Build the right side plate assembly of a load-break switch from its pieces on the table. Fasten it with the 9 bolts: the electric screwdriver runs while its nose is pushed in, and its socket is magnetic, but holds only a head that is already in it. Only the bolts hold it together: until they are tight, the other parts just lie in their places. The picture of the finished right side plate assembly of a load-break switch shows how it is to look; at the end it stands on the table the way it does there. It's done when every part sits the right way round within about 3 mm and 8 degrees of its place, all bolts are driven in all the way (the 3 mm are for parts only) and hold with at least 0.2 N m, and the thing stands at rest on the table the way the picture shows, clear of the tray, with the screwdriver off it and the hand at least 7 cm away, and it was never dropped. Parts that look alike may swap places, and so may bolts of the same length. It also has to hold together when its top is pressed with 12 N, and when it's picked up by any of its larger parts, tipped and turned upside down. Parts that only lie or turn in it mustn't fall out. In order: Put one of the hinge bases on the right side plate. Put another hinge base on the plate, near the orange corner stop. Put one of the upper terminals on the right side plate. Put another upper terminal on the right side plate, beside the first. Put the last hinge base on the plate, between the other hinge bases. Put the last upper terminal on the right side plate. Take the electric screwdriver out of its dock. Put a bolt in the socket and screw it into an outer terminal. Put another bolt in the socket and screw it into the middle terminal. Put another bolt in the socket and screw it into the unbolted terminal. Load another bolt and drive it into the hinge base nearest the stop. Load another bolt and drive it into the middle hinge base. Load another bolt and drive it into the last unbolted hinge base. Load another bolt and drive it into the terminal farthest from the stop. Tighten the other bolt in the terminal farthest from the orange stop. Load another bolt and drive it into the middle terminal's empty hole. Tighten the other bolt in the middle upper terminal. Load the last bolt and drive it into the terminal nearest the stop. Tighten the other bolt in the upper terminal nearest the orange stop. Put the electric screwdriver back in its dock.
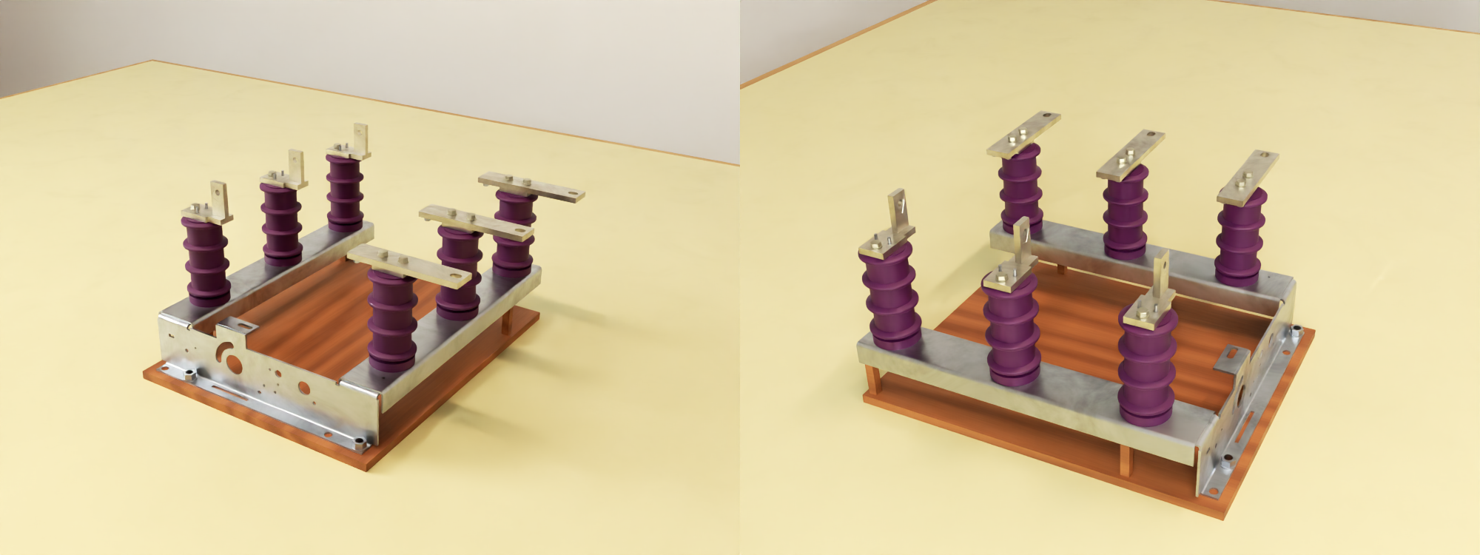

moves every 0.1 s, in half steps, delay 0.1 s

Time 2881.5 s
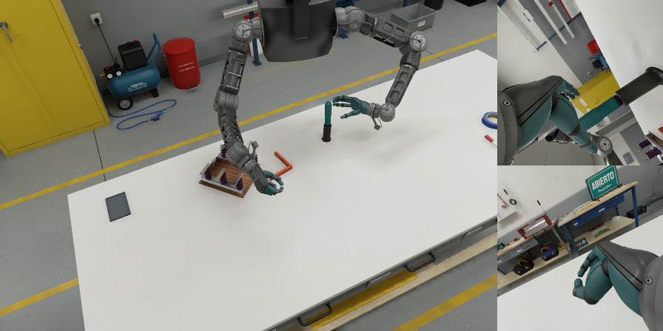C546 R507780490585552500496505400009t518529617i517562620m507544571r490540563e449758603 L583787615401503485515496401096t515512623i521395624m504394625r487393622e672732661

Rt498476499i501520498m499500503
Ri502507498
Rt498497499
hold
hold
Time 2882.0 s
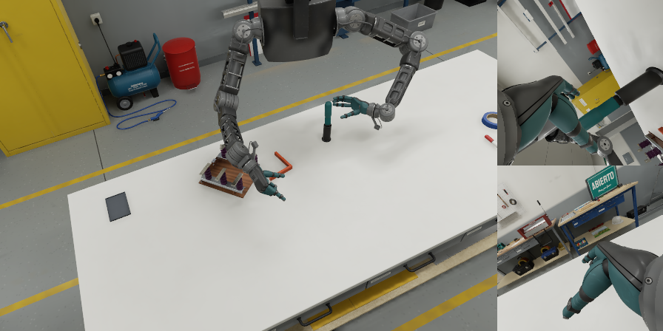C546 R507780490585552500496505400070t515489623i515603624m506544574r490540566e449758603 L583787615401503485515496401096t515512623i521395624m504394625r487393622e672732661

hold
hold
hold
hold
hold
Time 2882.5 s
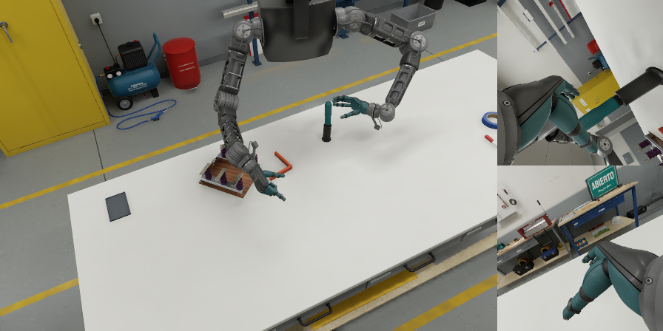C546 R507780490585552500496505400070t515488623i515603624m506544574r490540566e449758603 L583787615401503485515496401096t515512623i521395624m504394625r487393622e672732661

done
